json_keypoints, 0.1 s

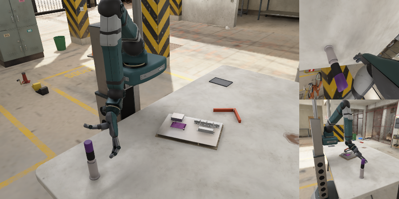R 250 -456 173, -11 -96 -24, 76 7 -64, 96, tips 15 -36 106, 21 130 107, 4 130 108. Base. Camera 968 -932 815, -58 66 -48, 77 64 -4
{"arm": {"points": [263.6, -340.2, 201.8, 205.9, -460.1, 210.3, 294.4, -451.8, 135.8], "thumb": [15.2, -36.2, 106.4], "index": [21.4, 129.7, 106.8], "middle": [4.0, 130.0, 108.3]}, "base": [0.0, 0.0, 0.000]}

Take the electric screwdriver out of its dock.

{"arm": {"points": [262.4, -349.3, 199.7, 203.1, -468.4, 208.2, 291.7, -461.3, 133.7], "thumb": [15.6, -36.3, 106.1], "index": [20.7, 130.0, 106.9], "middle": [3.8, 130.7, 107.4]}}
